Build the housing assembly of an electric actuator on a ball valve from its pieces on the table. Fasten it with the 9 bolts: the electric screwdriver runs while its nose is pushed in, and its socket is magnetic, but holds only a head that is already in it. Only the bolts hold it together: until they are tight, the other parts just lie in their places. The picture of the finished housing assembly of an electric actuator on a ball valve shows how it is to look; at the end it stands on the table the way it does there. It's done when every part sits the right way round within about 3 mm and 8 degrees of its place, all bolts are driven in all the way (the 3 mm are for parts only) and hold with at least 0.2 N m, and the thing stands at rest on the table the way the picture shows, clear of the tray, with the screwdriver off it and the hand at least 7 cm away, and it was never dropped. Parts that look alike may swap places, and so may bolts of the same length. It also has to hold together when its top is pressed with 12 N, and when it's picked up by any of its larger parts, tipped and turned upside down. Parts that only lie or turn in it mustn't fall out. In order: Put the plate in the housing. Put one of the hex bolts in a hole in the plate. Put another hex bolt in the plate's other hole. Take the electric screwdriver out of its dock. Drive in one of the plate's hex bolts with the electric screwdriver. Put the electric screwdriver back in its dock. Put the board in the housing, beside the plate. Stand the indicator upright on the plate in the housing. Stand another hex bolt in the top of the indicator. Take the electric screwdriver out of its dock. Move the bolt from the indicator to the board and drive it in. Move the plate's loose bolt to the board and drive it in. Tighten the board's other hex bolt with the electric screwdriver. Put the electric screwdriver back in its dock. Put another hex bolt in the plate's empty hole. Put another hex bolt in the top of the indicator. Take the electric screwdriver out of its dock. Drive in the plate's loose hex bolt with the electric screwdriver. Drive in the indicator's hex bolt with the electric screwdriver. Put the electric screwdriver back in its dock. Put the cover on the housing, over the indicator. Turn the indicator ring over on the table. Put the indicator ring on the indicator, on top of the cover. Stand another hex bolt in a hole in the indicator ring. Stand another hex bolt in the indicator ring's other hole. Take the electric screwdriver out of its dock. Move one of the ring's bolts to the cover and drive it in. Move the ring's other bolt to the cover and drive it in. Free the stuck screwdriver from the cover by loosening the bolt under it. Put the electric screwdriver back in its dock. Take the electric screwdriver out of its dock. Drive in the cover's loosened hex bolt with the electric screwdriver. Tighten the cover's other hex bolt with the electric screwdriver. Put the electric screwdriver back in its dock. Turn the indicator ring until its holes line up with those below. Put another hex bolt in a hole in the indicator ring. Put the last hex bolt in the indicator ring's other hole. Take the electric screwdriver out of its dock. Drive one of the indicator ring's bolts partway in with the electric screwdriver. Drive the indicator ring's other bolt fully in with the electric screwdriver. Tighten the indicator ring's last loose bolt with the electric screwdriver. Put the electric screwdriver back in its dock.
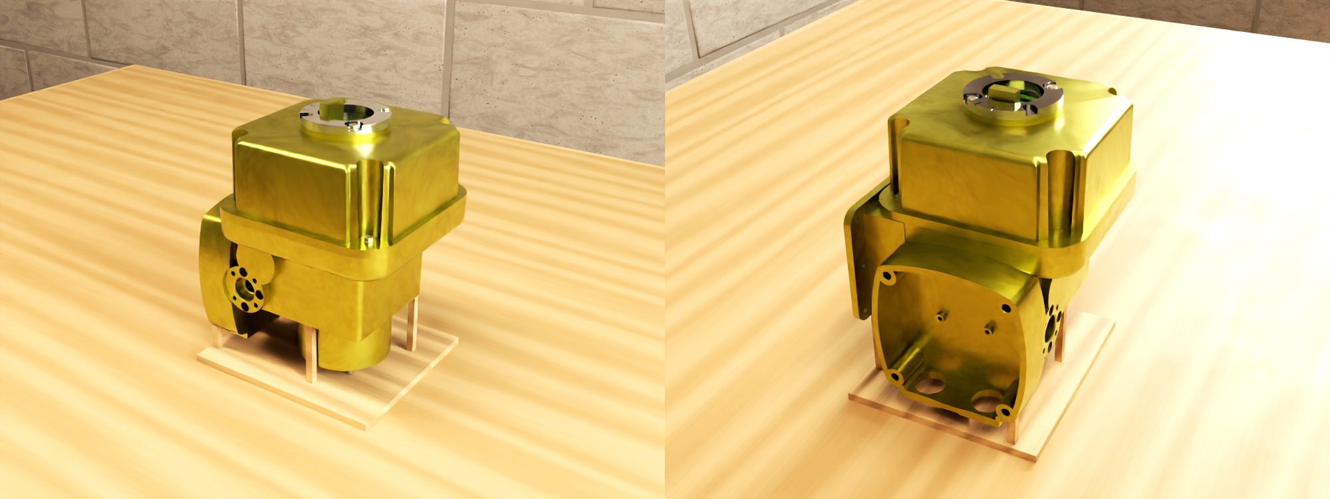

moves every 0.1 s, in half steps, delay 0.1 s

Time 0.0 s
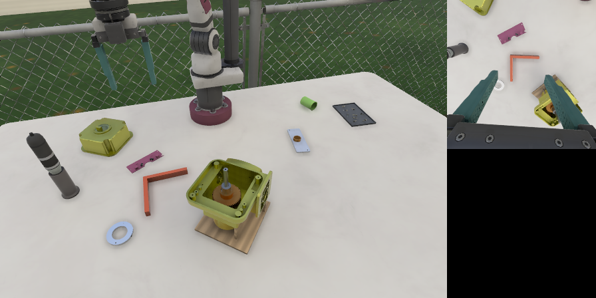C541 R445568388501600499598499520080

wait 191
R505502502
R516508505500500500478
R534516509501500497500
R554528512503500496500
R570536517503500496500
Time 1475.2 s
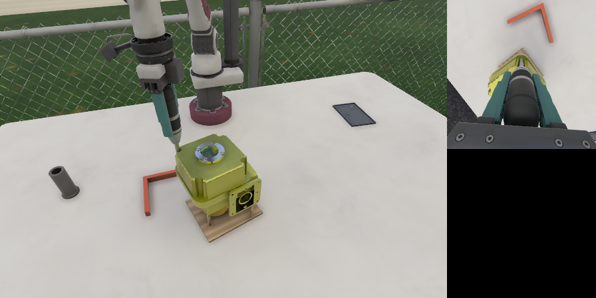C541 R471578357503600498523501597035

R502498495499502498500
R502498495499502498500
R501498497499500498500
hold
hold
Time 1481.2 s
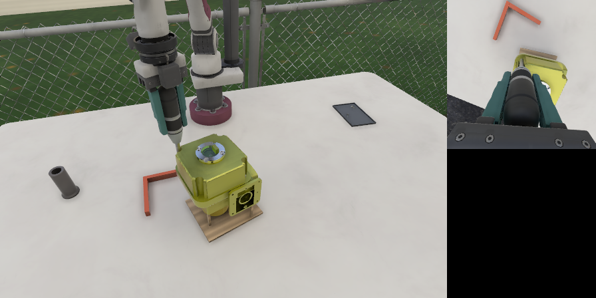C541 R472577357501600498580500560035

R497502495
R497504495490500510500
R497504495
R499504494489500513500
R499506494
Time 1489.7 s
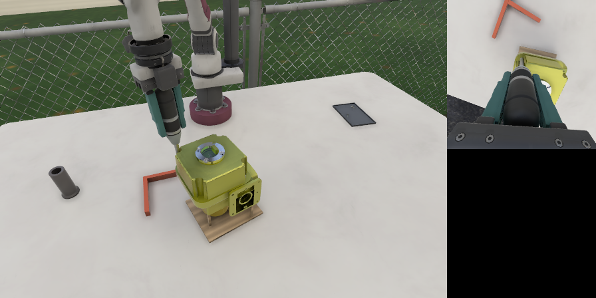C541 R471578356504600498580498560035

hold
hold
hold
hold
hold
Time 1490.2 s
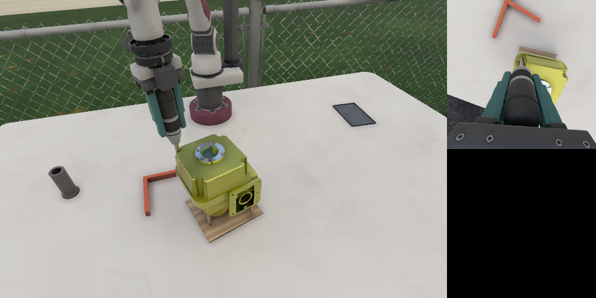C541 R471578356504600498580498560035

hold
hold
hold
hold
hold
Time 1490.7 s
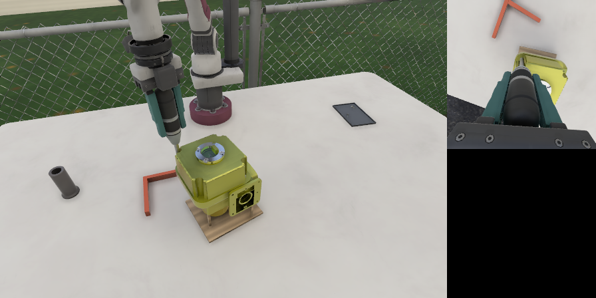C541 R471578356504600498580498560035

hold
hold
hold
hold
hold
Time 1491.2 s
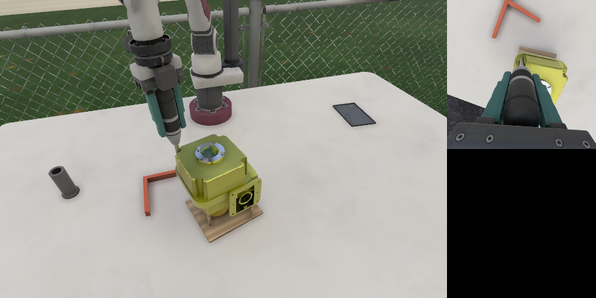C541 R471578356504600498580498560035

hold
hold
hold
hold
hold
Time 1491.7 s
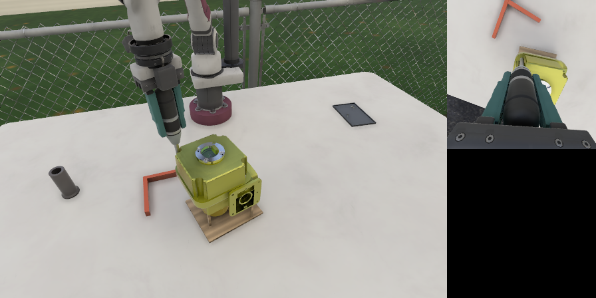C541 R471578356504600498580498560035

hold
hold
hold
hold
hold
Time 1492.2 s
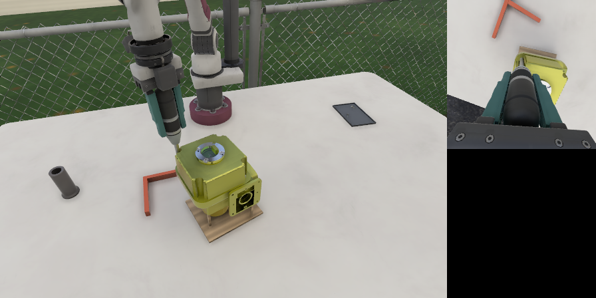C541 R471578356504600498580498560035

hold
hold
hold
hold
hold
